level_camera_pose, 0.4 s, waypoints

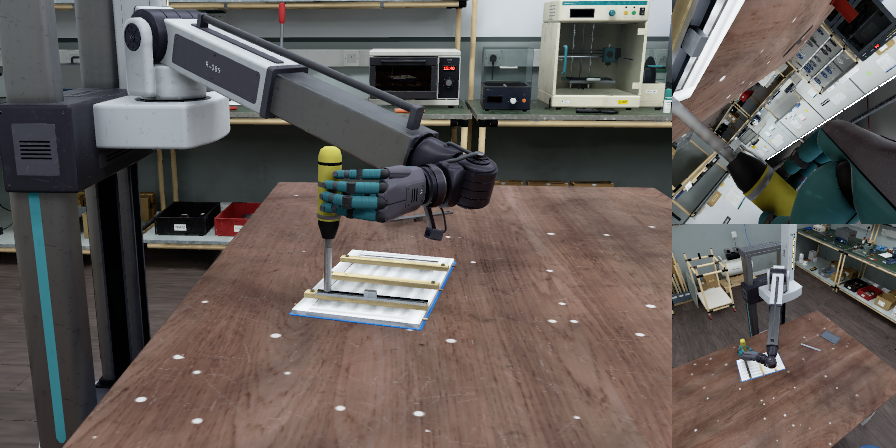R -7 245 1044, -98 -4 17, -17 4 -98, 28, tips 16 23 122, 21 66 123, 4 66 123, -12 64 120, -27 61 108. Base. Camera 1165, 0 26 97, 100 0 0
R498561511402496517483504402028t500500500i500500500m500500500r500500500l500500500 B500500500

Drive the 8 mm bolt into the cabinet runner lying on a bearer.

R498561511402496517483504402013t499527490i500487497m500493497r500494499l500499500
